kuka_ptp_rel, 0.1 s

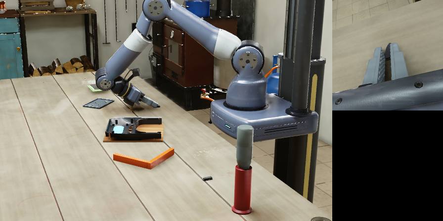R joints 30 66 72 -24 97 -19, 326 -255 15, -85 2 -53, 2 100 0, 12. Torso joints 430. Base. Camera 966 1583 604, -34 -89 -30, -94 35 -1

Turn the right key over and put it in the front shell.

PTP_REL {A1 -0.09, A2 -0.62, A3 0.08, A4 0.14, A5 0.36, A6 -0.22}
GRIP(9.1)
